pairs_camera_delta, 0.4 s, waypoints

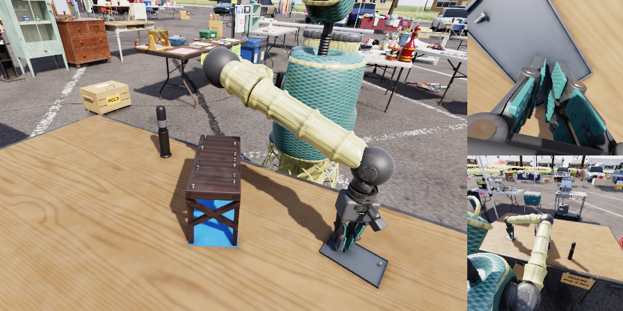R 292 223 672, -6 87 49, -100 -8 2, 12. Base. Camera 564, 5 -85 -53

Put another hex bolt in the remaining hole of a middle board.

position x=-18 y=-6 z=+4 rotation rx=+0.2 ry=+5.7 rz=+3.5 | base forward=+0 left=+0 turn_left=+0.0
